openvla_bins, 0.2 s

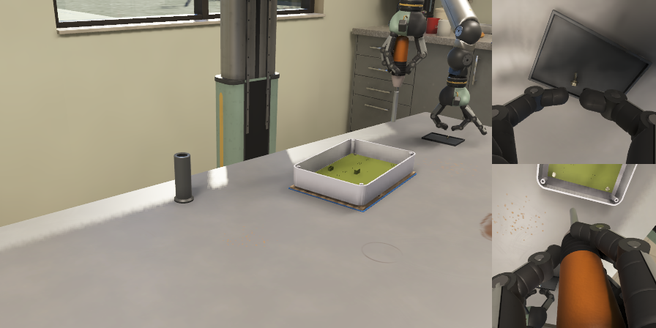R 415 -258 1353, -4 93 38, -93 -18 32, 29, tips 0 -19 144, 23 6 146, 0 28 145, -23 6 146. L 669 -112 1665, -1 94 35, -93 -13 34, 9, tips 0 14 129, 23 -102 129, 0 -13 131, -23 -101 131. Base. Camera 514, 1 -94 -35

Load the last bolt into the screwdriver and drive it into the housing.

124 102 153 128 128 128 30 128 128 128 128 128 128 128 128 128 128 128 128 128 128 128 128 128 128 19 128 128 128 128 128 128 128 128 128 128 128 128 128 128 128
